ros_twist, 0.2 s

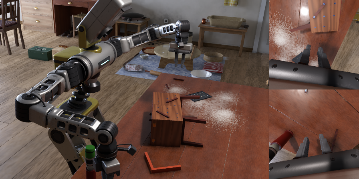R 376 -503 137, 0 0 -100, 74 -67 -1, 30. L 400 309 312, -1 0 -100, -100 0 1, 22. Base. Camera 767 -1263 885, -33 85 -41, 93 38 2

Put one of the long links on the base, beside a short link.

right_twist: {linear: {x: -0.011, y: -0.084, z: -0.174}, angular: {x: -0.03, y: 0.00, z: -0.72}}
right_gripper: {position: 0.030}
left_twist: {linear: {x: 0.000, y: 0.000, z: 0.000}, angular: {x: 0.00, y: 0.00, z: 0.00}}
left_gripper: {position: 0.022}
cmd_vel: {linear: {x: 0.000, y: 0.000}, angular: {z: 0.00}}
